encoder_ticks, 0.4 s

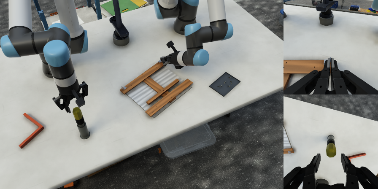R joints -14 -2 109 106 90 -27, 539 -405 237, 0 0 -100, 22 -97 0, 54. L joints 13 20 116 86 67 19, 313 129 65, -77 -23 -59, -30 95 2, 1. Camera 1210 -422 1073, -56 26 -78, 43 90 -1
1887,2023,3283,3256,3075,1739,54,2191,2270,3370,3022,2809,2269,1

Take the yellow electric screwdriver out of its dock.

1886,2023,3283,3256,3075,1739,54,2190,2272,3373,3029,2808,2269,0
